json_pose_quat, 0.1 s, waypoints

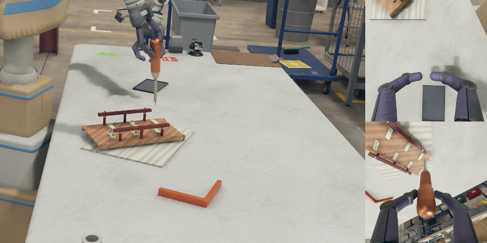R 514 -86 281, 40 18 -90, 16 95 26, 29, tips 0 -23 145, 0 22 145. L 389 237 143, 1 -35 -94, -100 -1 -1, 13, tips 0 15 130, 0 -15 131. Base. Camera 1030 -1779 739, -22 91 -36, 96 27 9
{"right": {"position": [0.514, -0.086, 0.281], "rotation": [0.195, 0.106, 0.968, 0.113], "gripper": 0.029, "thumb": [0.000, -0.023, 0.145], "index": [0.000, 0.022, 0.145]}, "left": {"position": [0.389, 0.237, 0.143], "rotation": [0.122, 0.699, -0.693, 0.128], "gripper": 0.013, "thumb": [0.000, 0.015, 0.130], "index": [0.000, -0.015, 0.131]}, "base": [0.000, 0.000, 0.000]}

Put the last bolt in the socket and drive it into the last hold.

{"right": {"position": [0.537, -0.108, 0.284], "rotation": [0.216, 0.018, 0.974, 0.068], "gripper": 0.015, "thumb": [0.000, -0.001, 0.136], "index": [0.000, -0.010, 0.130]}, "left": {"position": [0.377, 0.265, 0.161], "rotation": [0.055, 0.707, -0.703, 0.055], "gripper": 0.014, "thumb": [0.000, 0.015, 0.129], "index": [0.000, -0.015, 0.130]}, "base": [0.000, 0.001, 0.000]}
